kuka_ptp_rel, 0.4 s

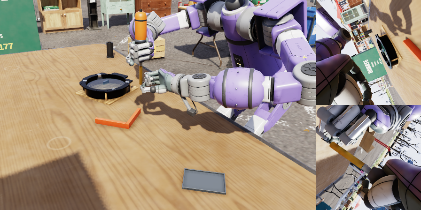R joints 102 30 -66 114 -149 46 133, 606 61 275, 98 13 -14, -16 97 -18, 0, tips 35 63 103, 20 36 71, 6 33 71, -9 29 67. L joints 98 59 -83 111 -15 17 6, 549 48 160, 83 -52 -21, 52 85 -5, 0, tips 17 -41 106, 19 -52 108, 6 -44 69, -10 -41 62. Torso joints 333. Base. Camera 944 815 531, -47 -76 -45, -86 51 2

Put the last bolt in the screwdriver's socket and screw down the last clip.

R: PTP_REL {A1 0.75, A2 0.53, A3 0.38, A4 0.17, A5 1.35, A6 0.15, A7 -0.45}
L: PTP_REL {A1 -1.41, A2 0.31, A3 0.75, A4 -0.03, A5 0.16, A6 0.36, A7 -1.01}
L: SET_thumb({thumb_x 0.9, thumb_y -8.5, thumb_z -5.3})
L: SET_index({index_x 2.0, index_y 8.3, index_z -5.7})
L: SET_middle({middle_x 0.1, middle_y 0.1, middle_z -1.7})
L: SET_ring({ring_x 0.0, ring_y -1.0, ring_z -1.3})
